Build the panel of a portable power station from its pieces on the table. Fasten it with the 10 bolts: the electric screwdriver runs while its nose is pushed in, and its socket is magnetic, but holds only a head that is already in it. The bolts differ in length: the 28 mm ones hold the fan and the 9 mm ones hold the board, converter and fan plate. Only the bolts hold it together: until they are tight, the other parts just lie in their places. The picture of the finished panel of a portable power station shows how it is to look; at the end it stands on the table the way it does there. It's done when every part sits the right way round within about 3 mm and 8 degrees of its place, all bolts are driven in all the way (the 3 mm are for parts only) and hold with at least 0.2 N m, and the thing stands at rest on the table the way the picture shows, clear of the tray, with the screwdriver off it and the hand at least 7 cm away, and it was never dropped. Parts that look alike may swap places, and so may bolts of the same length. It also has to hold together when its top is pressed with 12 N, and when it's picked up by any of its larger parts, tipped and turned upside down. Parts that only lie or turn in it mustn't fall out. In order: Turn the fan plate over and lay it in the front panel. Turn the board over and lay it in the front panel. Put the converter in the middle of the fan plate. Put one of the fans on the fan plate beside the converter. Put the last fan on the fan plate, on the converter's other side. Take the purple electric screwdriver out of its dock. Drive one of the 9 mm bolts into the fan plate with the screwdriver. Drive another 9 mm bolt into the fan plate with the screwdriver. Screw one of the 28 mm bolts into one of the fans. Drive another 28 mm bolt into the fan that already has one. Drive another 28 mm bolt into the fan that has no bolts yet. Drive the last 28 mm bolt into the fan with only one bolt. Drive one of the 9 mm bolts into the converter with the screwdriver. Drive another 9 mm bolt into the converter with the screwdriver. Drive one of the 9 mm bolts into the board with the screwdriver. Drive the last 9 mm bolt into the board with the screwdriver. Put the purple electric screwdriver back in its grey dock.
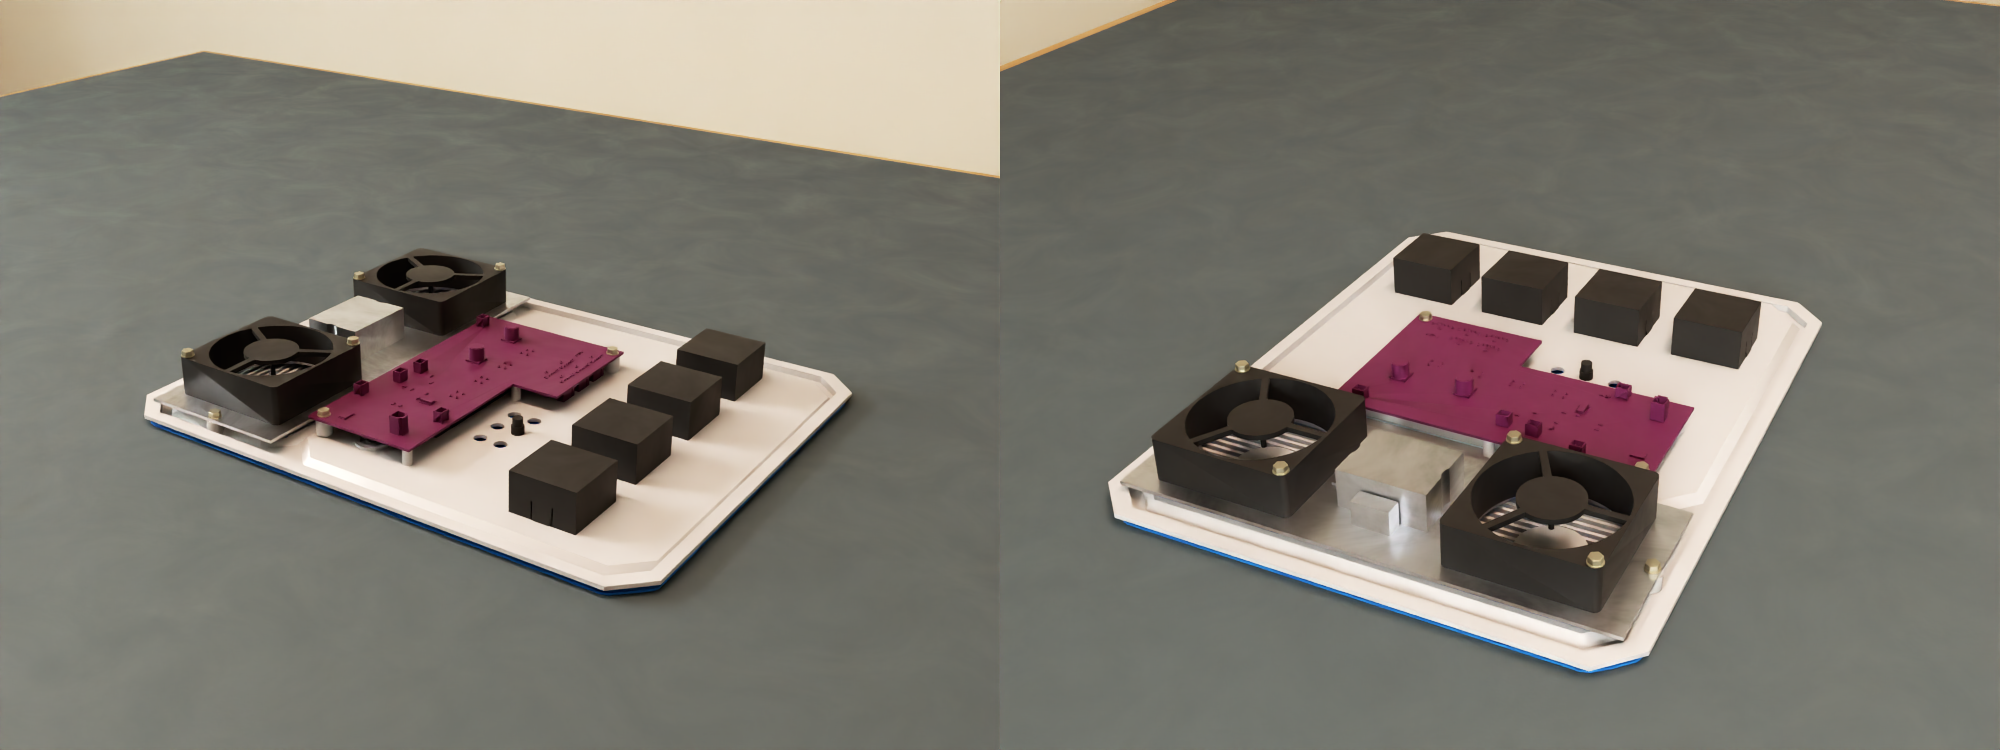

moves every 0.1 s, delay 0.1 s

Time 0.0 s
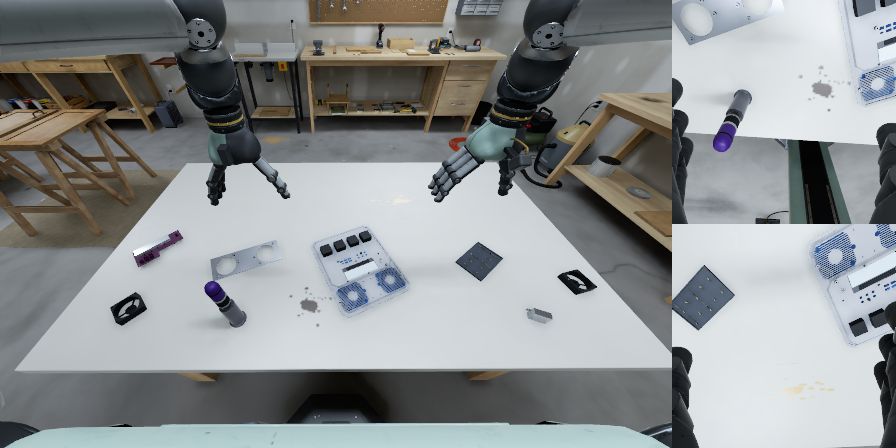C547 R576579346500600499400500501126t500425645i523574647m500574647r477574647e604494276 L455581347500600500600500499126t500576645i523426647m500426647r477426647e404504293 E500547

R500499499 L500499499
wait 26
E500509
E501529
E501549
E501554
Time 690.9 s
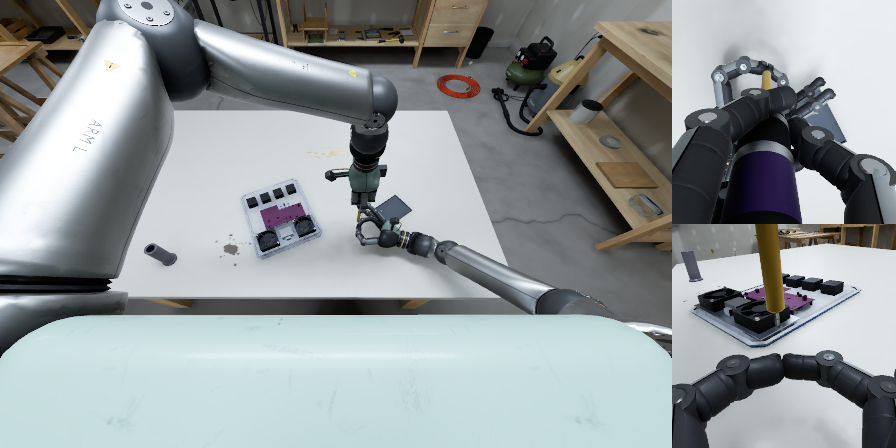C561 R520671342407504536536501593001t500489628i523594636m500508630r477592637e612615260 L520634345503600507497493600024t500509644i523498647m500467646r477510640e453532320 E500560

Ri500507494r500507495
Rr500506495
Ri500502498
hold
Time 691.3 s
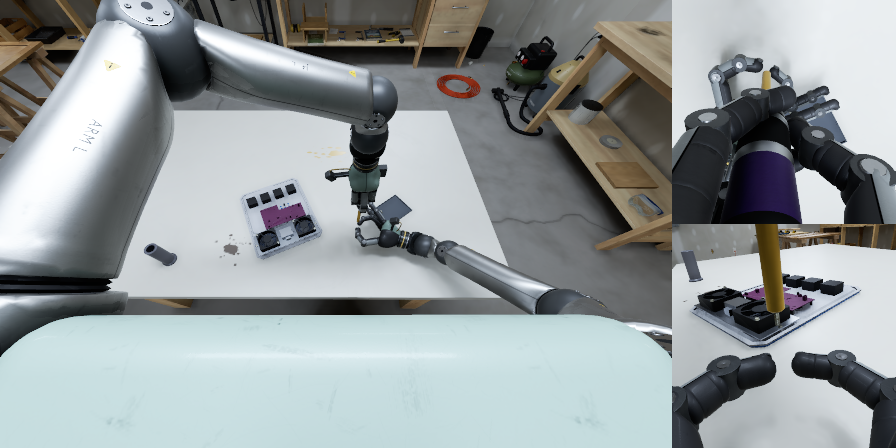C561 R520671342407504536536501593009t500486628i523602629m500513631r477601630e612615260 L520634345503600507497493600024t500509644i523498647m500467646r477510640e453532320 E500560

L498498499
L496495500
L492492501
R503498498500500497500 L482493501500501500500
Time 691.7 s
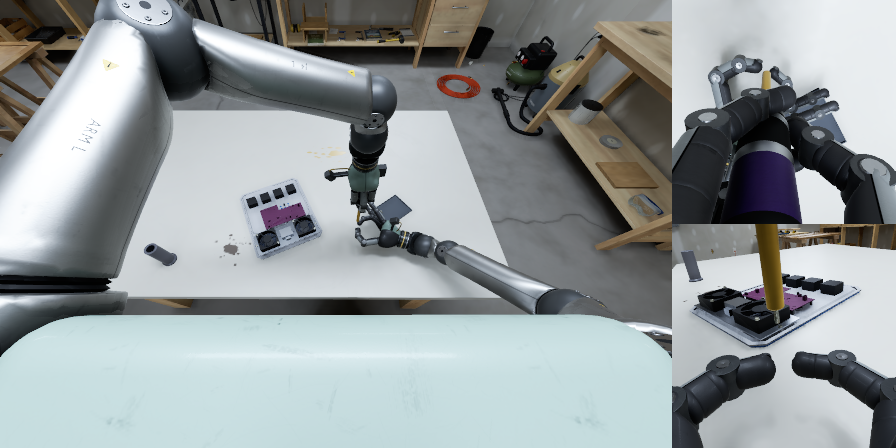C561 R520671342407504536536501593009t500485629i523602629m500513631r477603629e612615260 L519633345503600507497493600024t500509644i523498647m500467646r477510640e451531320 E500560

R507496496498500493500 L470496500
R514493493496499485500 L459501498
R520490491495498478500 L453506496e460498499
R522490491496496473500 L451509495500501500500
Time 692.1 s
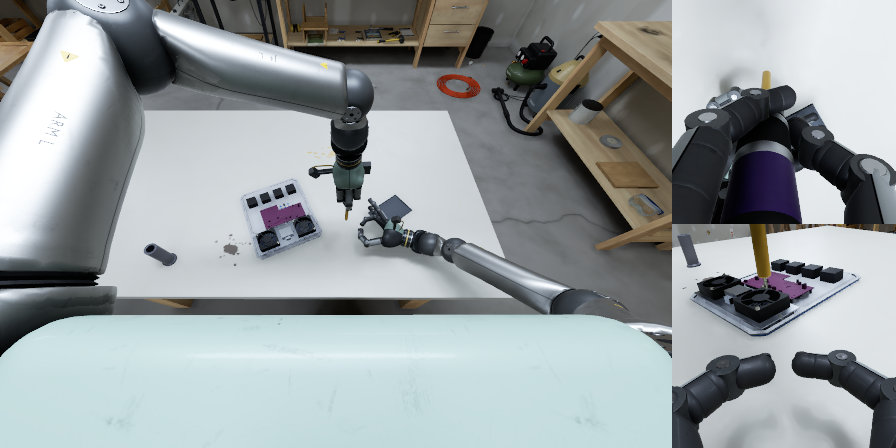C561 R524670340408520534535499594009t500485629i523602629m500513631r477603629e622605258 L505633346504600507498493600024t500509644i523498647m500467646r477510640e436529320 E500560

R520491492497493469500 L451510494
R519492493497489467500 L451511495
R519492494496487467500e506469531 L449510497500501500500
R517493495497484468500 L449509496
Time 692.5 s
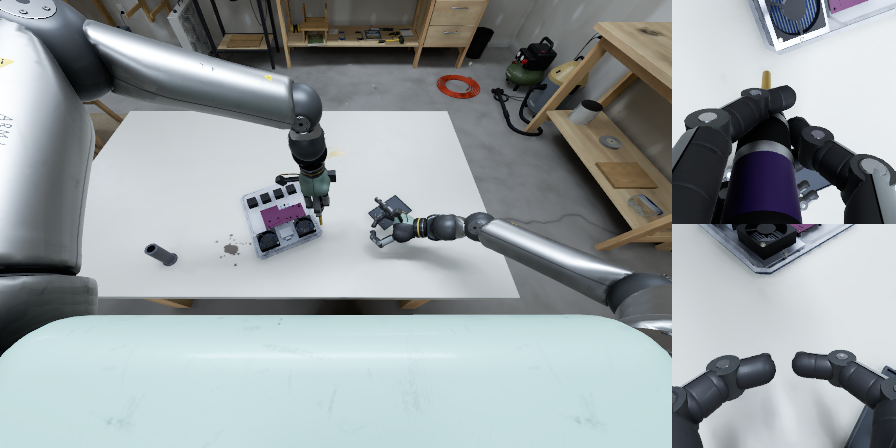C561 R534668337424561522521491597009t500485629i523603629m500513631r477603629e630590266 L484638344504600507499493600024t500509644i523498647m500467646r477510640e417531317 E500560

R516493498499481470500 L450509494e462501486
R513496501500477473500 L452509495
R512499504501473476500 L452509496500501500500
R508501508502470481500 L458509497
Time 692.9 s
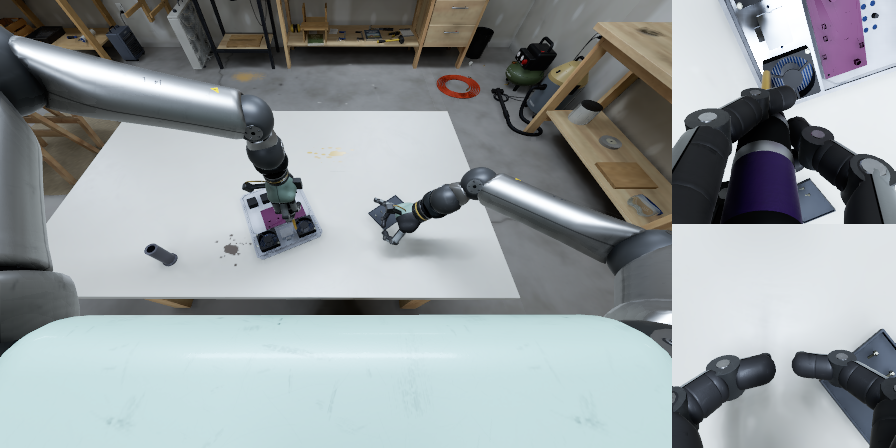C561 R542666336453588503487490599009t500485629i523603629m500513631r477603629e623584283 L463643343504600507500493600024t500509644i523498647m500467646r477510640e400533310 E500560

R505502511503467486500 L465508497
R502504512504466490500 L479508498e485512493
R500505513505465494500e472485532 L492508499
R500506515505465496500e473483530 L498504499500500501500
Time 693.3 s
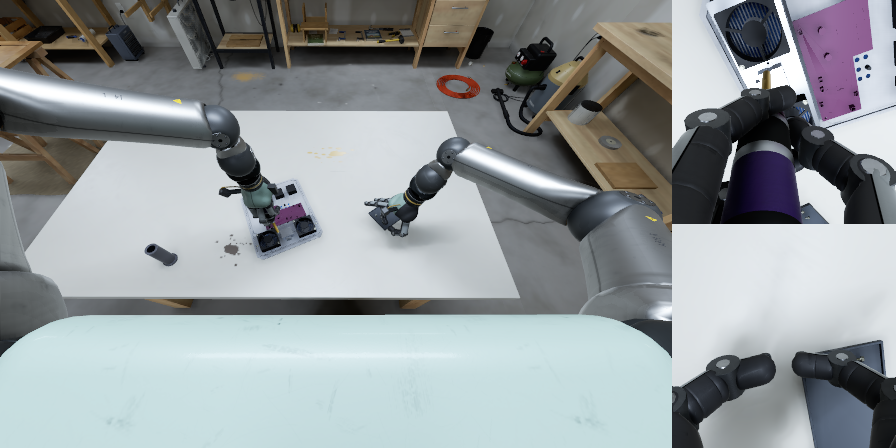C561 R545669341472596490440491580009t500485629i523603629m500513631r477603629e612580297 L451648343504600507501493600024t500509644i523498647m500467646r477510640e393538306 E500560

R501506515504465497500e471481528
R501506514503465498500e469479527
R502506515503464498500e466480526
R502506516502464499500
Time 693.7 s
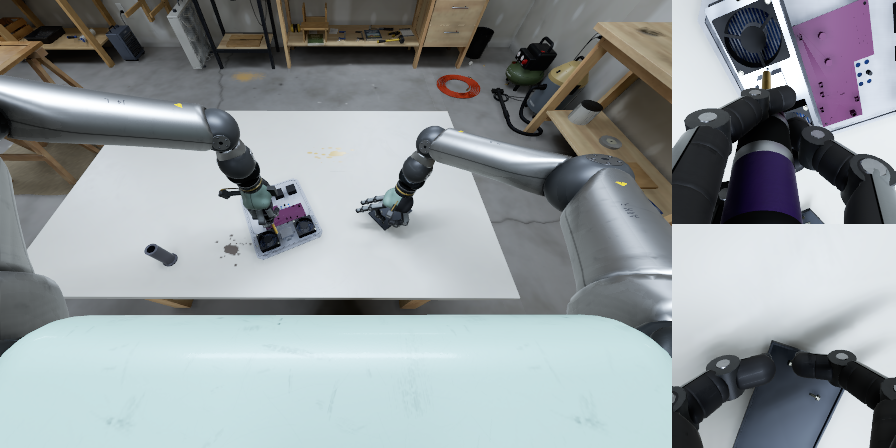C561 R546671348483597483407490537009t500485629i523603629m500513631r477603629e599570309 L450648342503600507501493600024t500509644i523498647m500467646r477510640e393537306 E500560

R501506516501465500500
R501506513500468500500
R501504511500474500500
R500502508500482500500
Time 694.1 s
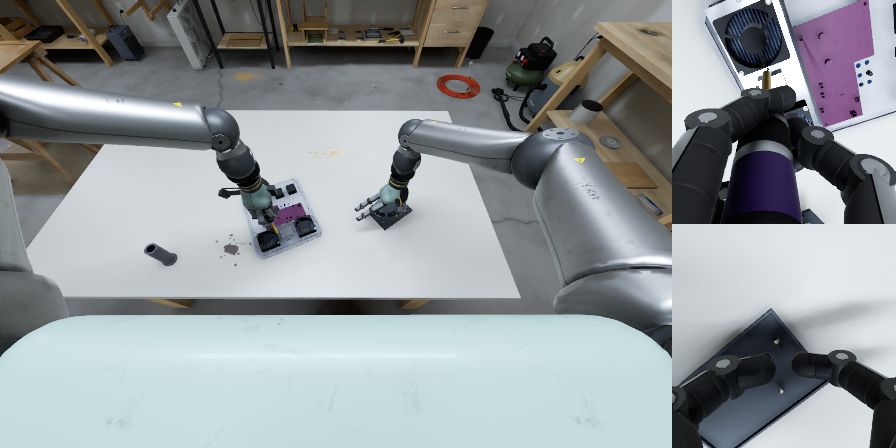C561 R547674354493597478401490488009t500485629i523603629m500513631r477603629e585568315 L450648342503600507501493600024t500509644i523498647m500467646r477510640e393537306 E500560

R500501503500488500500
R500500500500494500500
hold
hold
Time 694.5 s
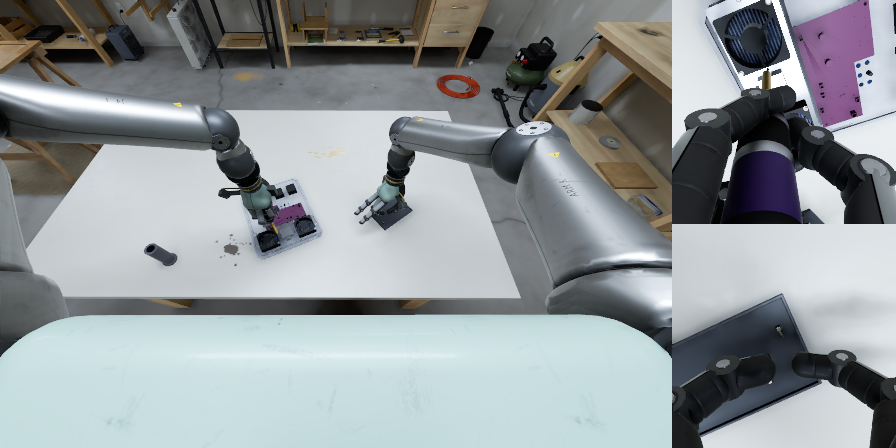C561 R547675356496597477404489472009t500485629i523603629m500513631r477603629e581568317 L450648342503600507501493600024t500509644i523498647m500467646r477510640e393537306 E500560

hold
hold
hold
hold
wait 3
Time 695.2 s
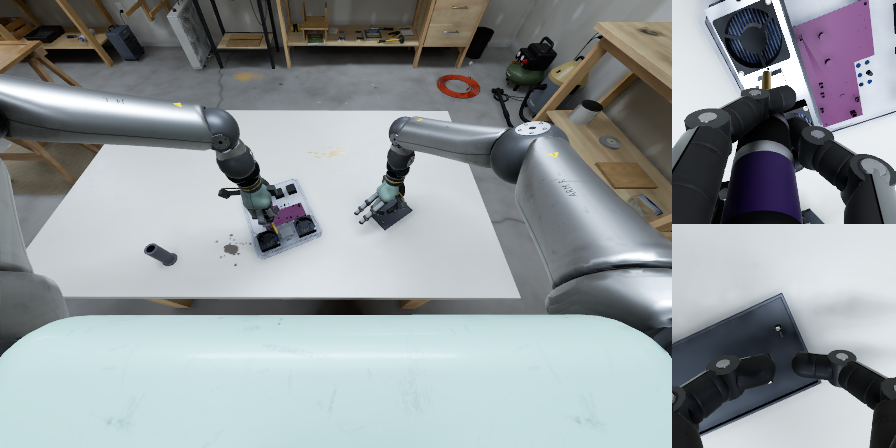C561 R547675356496597477404490473009t500485629i523603629m500513631r477603629e581568316 L450648342503600507501493600024t500509644i523498647m500467646r477510640e393537306 E500560

hold
hold
hold
R501499499
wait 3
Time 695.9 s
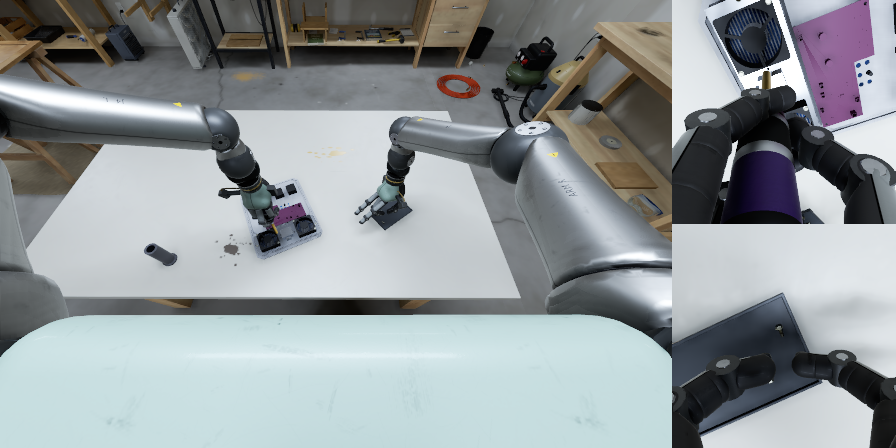C561 R547675356496597477404490473009t500485629i523603629m500513631r477603629e581568317 L450648342503600507501493600024t500509644i523498647m500467646r477510640e393537306 E500560

hold
hold
hold
hold
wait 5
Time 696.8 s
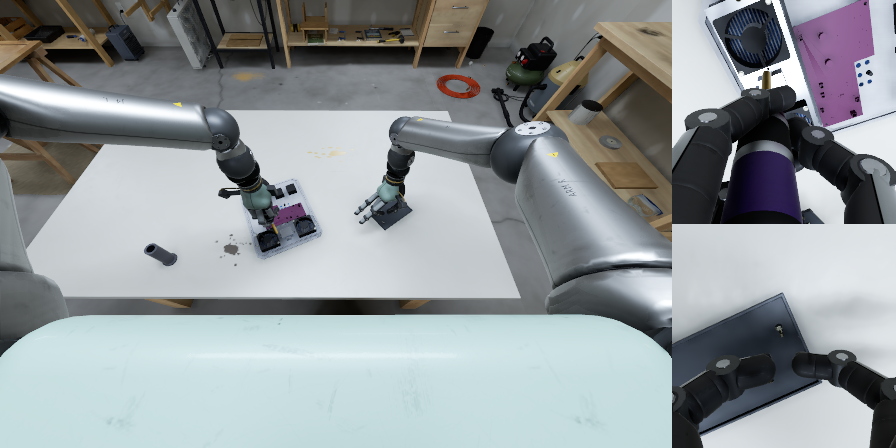C561 R547675356496597477404490473009t500485629i523603629m500513631r477603629e581568317 L450648342503600507501493600024t500509644i523498647m500467646r477510640e393537306 E500560

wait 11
Lr500500501
hold
Lr500501500
hold
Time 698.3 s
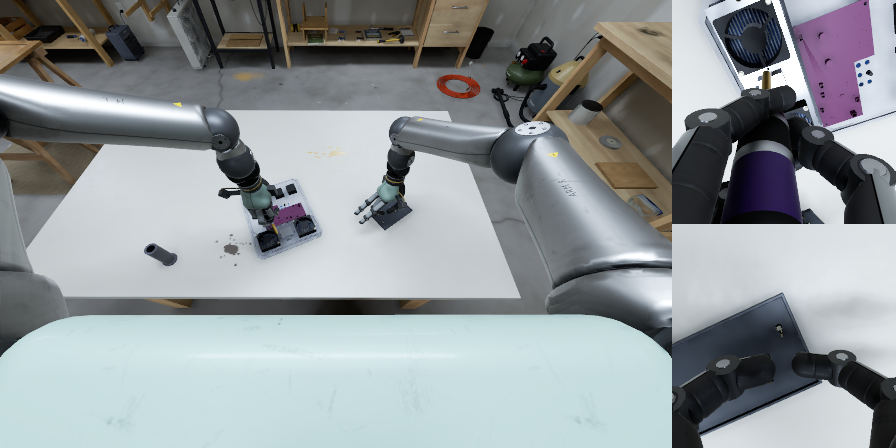C561 R547675356496597477404490473009t500485629i523603629m500513631r477603629e581568317 L450648342503600507501493600024t500509644i523498647m500467646r477510641e393537306 E500560

hold
Lr500501499
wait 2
Lr500501499
R500501498 L501500499
R500504498 L501503499
R500509497500500499500 L501507499500501500500
